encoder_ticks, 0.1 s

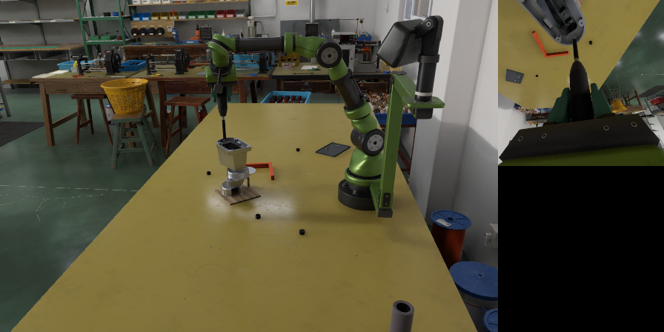R joints -22 23 -18 68 -59 101 49, 481 -44 342, 16 -55 -82, 96 28 0, 37. Camera 173 1244 648, 16 -91 -39, -99 -16 -4
1797,2308,1839,2821,1377,3197,2610,37

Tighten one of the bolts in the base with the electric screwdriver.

1797,2310,1840,2825,1379,3193,2614,27
